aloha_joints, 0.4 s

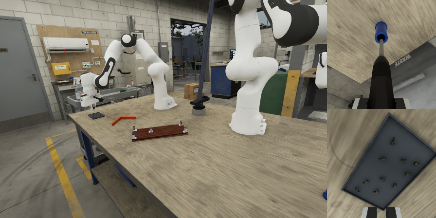R joints 113 -36 -145 119 -36 36 50, 555 -655 830, 0 0 -100, 84 55 0, 10. L joints -57 -17 7 149 5 35 -6, 355 717 1048, 16 18 -97, -74 67 0, 28. Camera 923 667 1168, -62 -72 -30, -74 67 -7
[-1.002, -0.302, 0.127, 2.592, 0.080, 0.609, -0.105, 0.35, 1.977, -0.625, -2.529, 2.075, -0.620, 0.628, 0.867, 0.13]

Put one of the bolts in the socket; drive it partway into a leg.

[-1.002, -0.303, 0.126, 2.592, 0.080, 0.611, -0.105, 0.00, 1.968, -0.653, -2.542, 2.054, -0.635, 0.621, 1.377, 0.13]
